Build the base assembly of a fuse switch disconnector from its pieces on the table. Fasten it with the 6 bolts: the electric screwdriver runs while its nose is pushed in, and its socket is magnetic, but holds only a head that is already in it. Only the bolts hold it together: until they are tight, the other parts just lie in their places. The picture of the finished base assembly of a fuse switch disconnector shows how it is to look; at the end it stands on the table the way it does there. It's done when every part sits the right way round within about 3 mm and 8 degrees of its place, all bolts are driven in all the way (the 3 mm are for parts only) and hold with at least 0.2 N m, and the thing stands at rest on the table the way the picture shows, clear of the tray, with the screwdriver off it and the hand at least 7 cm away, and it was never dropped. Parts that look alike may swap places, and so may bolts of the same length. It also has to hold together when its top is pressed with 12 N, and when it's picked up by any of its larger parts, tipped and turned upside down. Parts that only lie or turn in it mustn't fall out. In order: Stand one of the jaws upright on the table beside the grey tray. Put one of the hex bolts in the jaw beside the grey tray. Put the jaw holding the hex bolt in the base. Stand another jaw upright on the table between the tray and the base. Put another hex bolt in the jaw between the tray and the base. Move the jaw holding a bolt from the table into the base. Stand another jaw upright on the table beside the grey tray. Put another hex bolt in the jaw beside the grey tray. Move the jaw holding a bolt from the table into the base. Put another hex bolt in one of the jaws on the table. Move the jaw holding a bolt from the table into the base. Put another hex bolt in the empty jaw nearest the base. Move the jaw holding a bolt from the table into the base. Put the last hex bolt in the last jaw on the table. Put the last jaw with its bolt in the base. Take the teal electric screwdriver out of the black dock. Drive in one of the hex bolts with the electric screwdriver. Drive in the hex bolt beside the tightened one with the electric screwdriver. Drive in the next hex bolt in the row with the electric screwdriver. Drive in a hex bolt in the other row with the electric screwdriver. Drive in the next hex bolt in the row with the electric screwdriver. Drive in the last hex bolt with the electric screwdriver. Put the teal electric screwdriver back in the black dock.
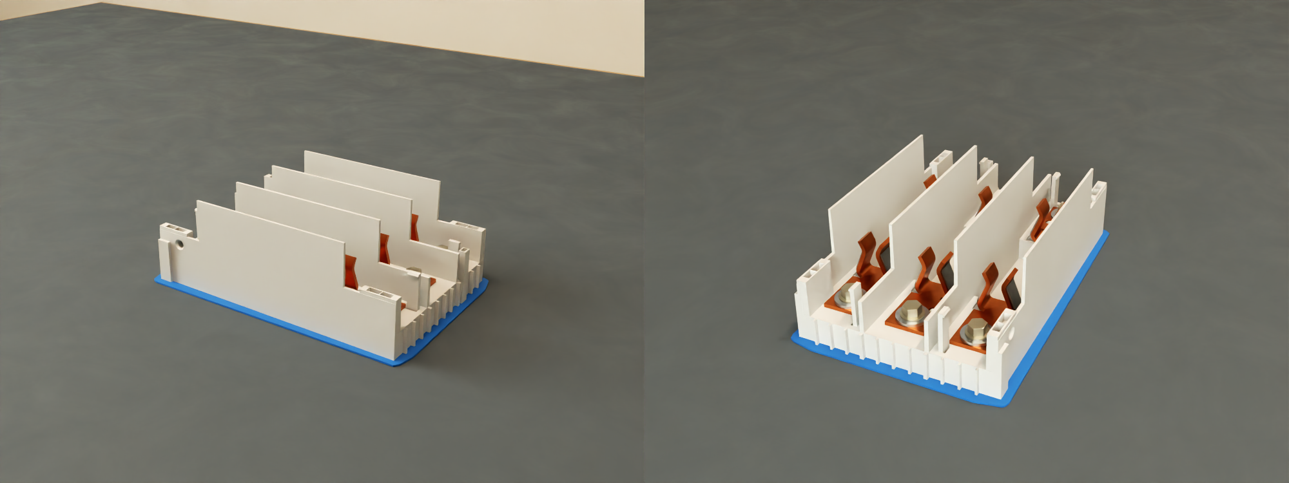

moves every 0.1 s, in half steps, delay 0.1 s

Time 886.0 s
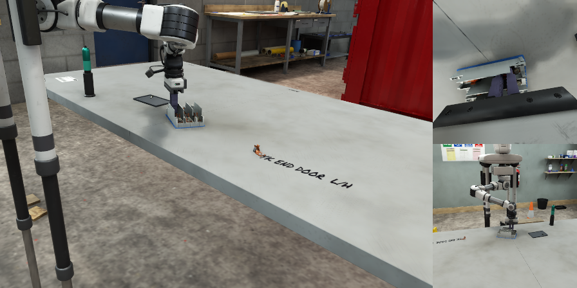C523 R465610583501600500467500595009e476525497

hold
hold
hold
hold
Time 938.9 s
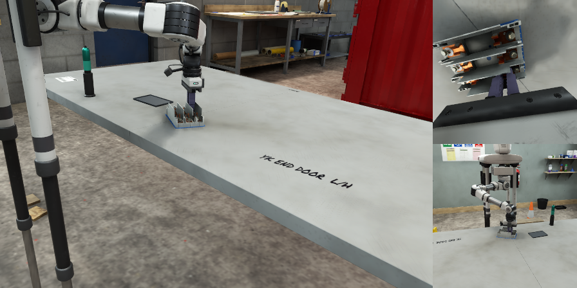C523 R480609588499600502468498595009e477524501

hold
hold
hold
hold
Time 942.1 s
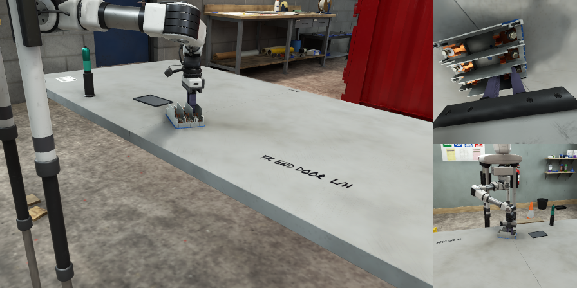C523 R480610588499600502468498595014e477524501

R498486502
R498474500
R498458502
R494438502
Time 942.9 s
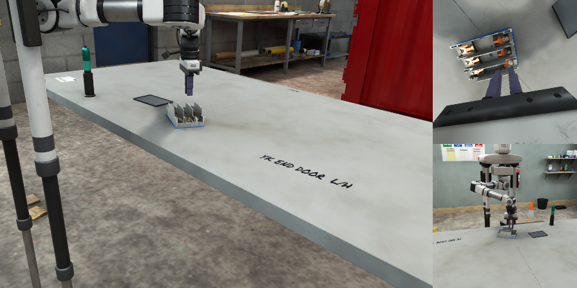C523 R476589590500600502472498596031e477511501

R457404520498516500500
R447418521498518500500
R435438527498522500500
R424462538498526500500
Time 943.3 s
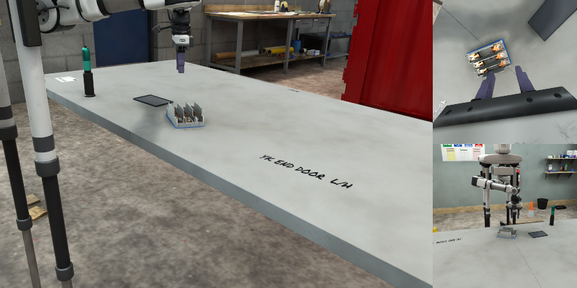C523 R466570595500600501484499599044e476501506

R414482543498530500500
R408496547500532500500
R404502549500534500500
R403504551500536502500
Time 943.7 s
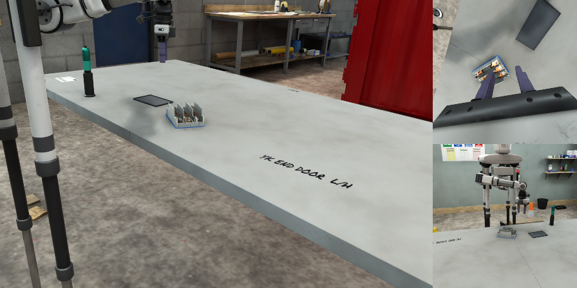C523 R449567603501600500505500600044e476496521

R401504551500536502500
R401502551502536500500
R403502553502534500500
R403500555500534500500
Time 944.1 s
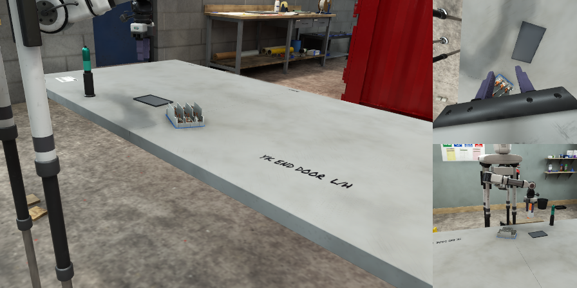C523 R428567614501600500530500595044e472493540

R403498557500536500500e471516598
R403494555500536500500e469526596
R403492553500534502500
R403488551502534500500
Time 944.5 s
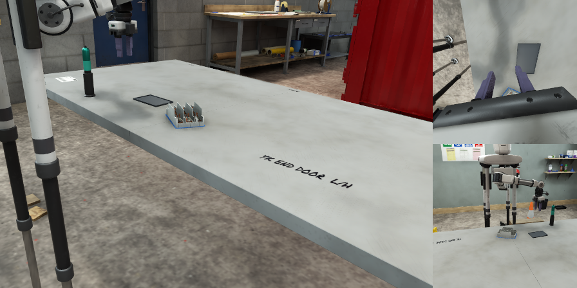C523 R408567625501600499553500585044e465495560

R400486549502534500500
R403480551500534500500
R405474553500534500500
R407470553502534500500e436508575
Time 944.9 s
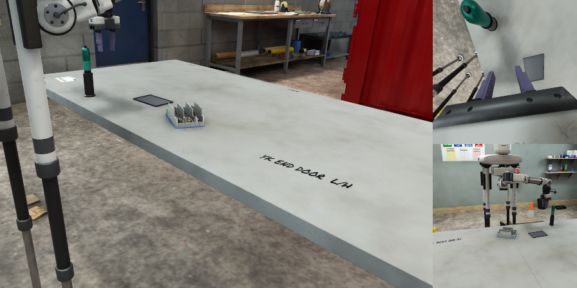C523 R388563636501600499572500569044e451492577

R412472547502532500500e441520567
R424484540500528502500
R442496531500522500500
R465504520500512500500
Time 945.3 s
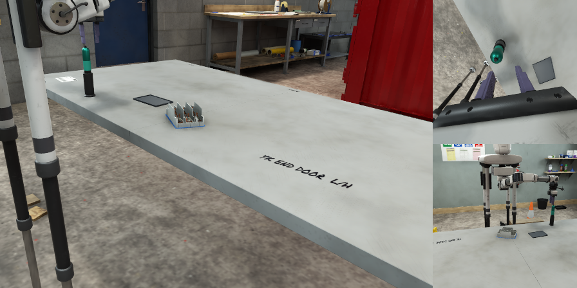C523 R371559645500600499585500552044e440495589

R484508509502506500500
hold
hold
R500500500
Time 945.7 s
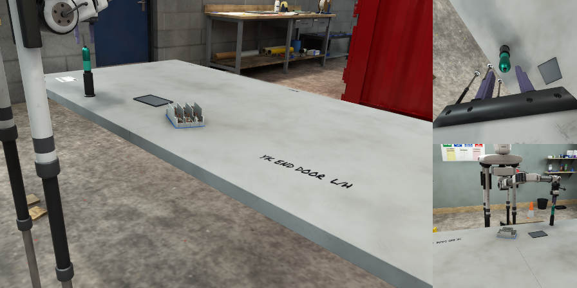C523 R368560647501600500588499548044e438495590

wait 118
R500504500
R502512500
R502526500500502502500
R500540500
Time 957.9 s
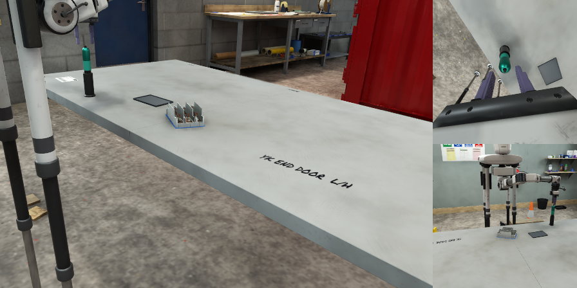C523 R368561647501600500587499549044e438496590

R500552500
R500556502
R500556502
R500550502
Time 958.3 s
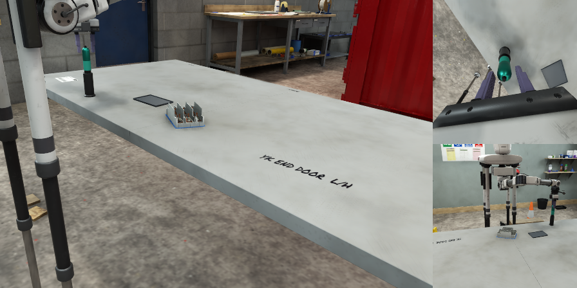C523 R368572647500600500588500548044e439502592

R500542500
R498532500
R500522500
R500516500
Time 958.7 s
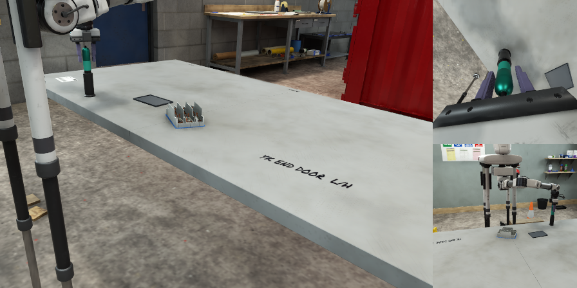C523 R368580647500600500588500548044e439505593

hold
hold
R500500500500500500460
R500500500500500500460
R500500500500500500460
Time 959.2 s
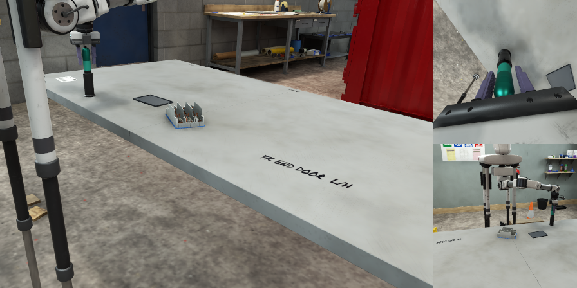C523 R368582647500600500588500548044e439506593

hold
R500498500500500500460
R502500502
hold
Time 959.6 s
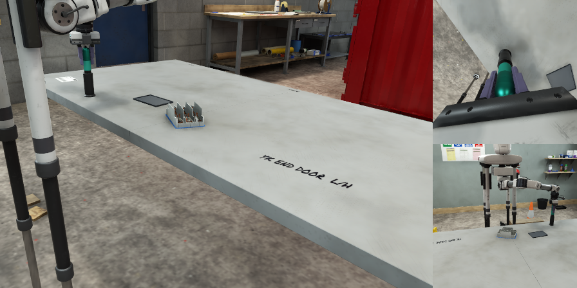C523 R368582647499600500588501548030e439506593

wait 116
R502498502
R502490502
R500480502
R500462502
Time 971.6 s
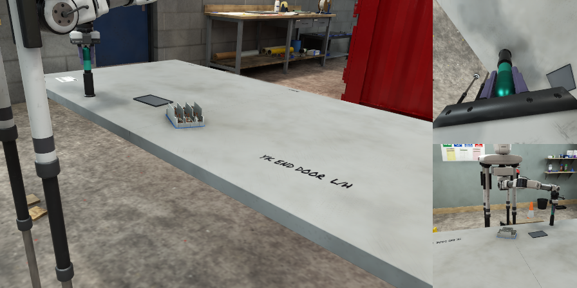C523 R368580647500600500588500548030e439505593

R498444498
R500428498
R500416498
R504410498
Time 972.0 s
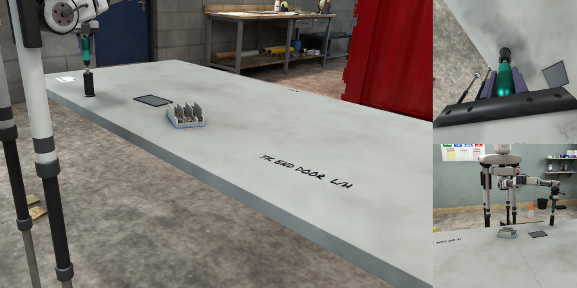C523 R368566647500600500588500548030e439498591

R508412496
R523430485500500498500
R543454472e536496470
R570478458e564520455
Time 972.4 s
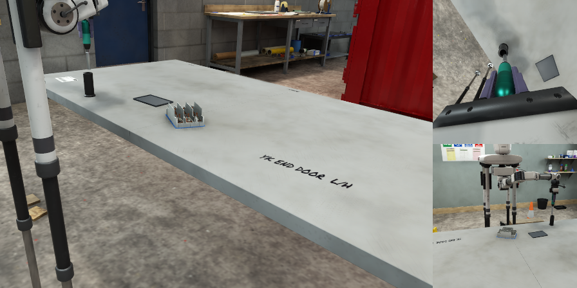C523 R372552644501600500588499548030e442492586

R587498449
R595508443
R591510439
R589512441
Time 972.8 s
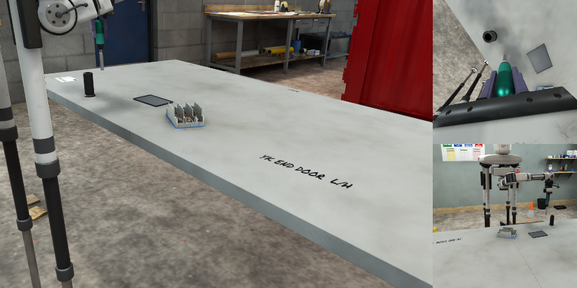C523 R391553633501600501588499548030e457495572

R589512445
R589510445
R589508443
R591510443
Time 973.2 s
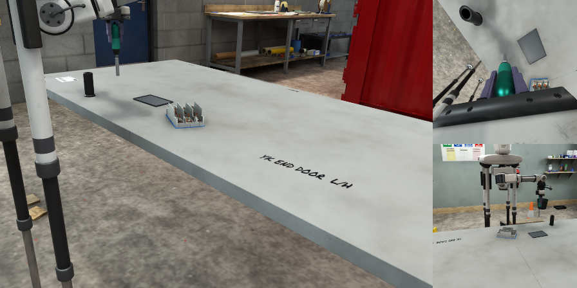C523 R409555621501600500588499548030e469497553

R593514445
R593514445e533522406
R591514445
R595514443500500498500e515502399
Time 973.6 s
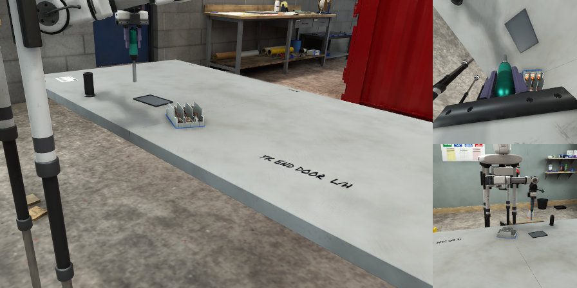C523 R428558610500600500588499548030e476501533

R597516441
R597514443
R593516445
R591518443
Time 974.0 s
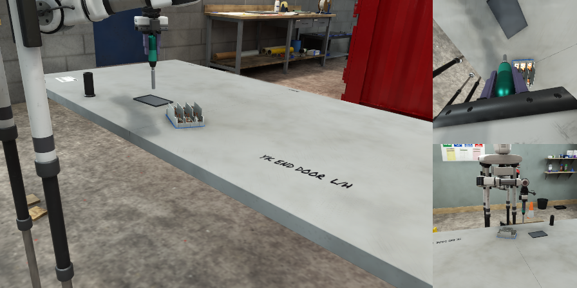C523 R448562598501600500588499548030e477503513

R585516443
R570518452498502500500
R550520465
R527520481498500500500
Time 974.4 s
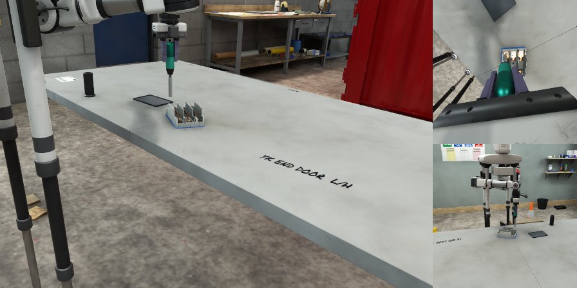C523 R463566589501600499588500547030e476507500

R510514491
R500506498
hold
hold
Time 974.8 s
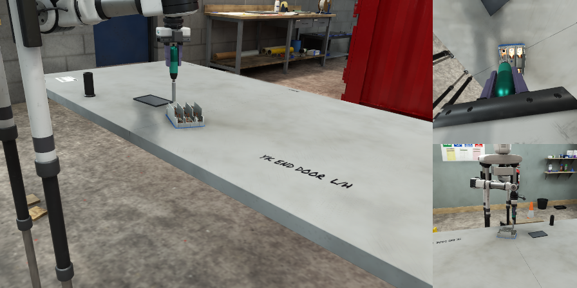C523 R464568588501600499588500547030e476508498

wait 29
R498502502
R496508504
R492518508
R493526510
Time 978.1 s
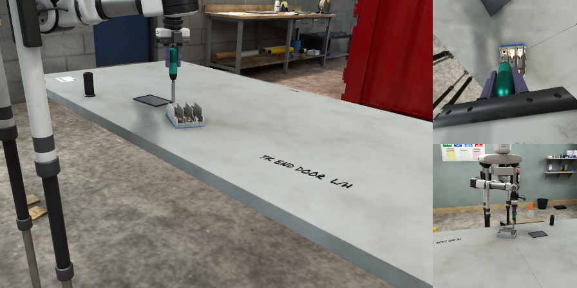C523 R463570588501600499588500547030e476509500

R492528508
R494526506
R498518504
R500510502
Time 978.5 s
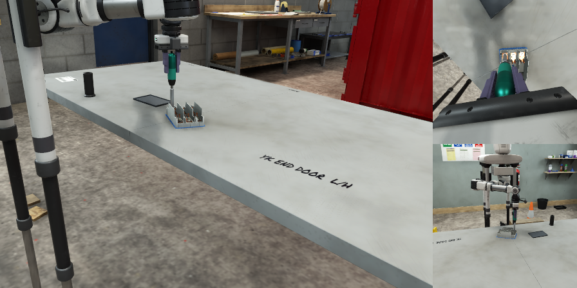C523 R462576590501600499588500548030e477511501

hold
R500504500
R500504498
R500506496
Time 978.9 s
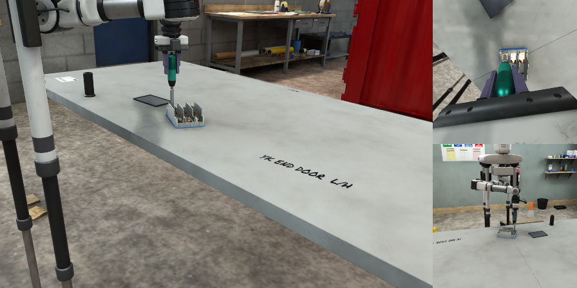C523 R462576590501600499588500548030e477511502

R500504492
hold
hold
R500504498498500502500
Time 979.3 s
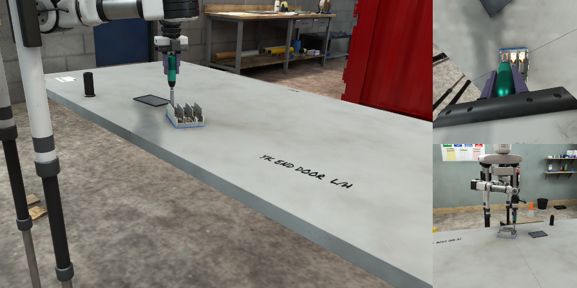C523 R462576589501600500588499547030e477512500

hold
hold
hold
hold
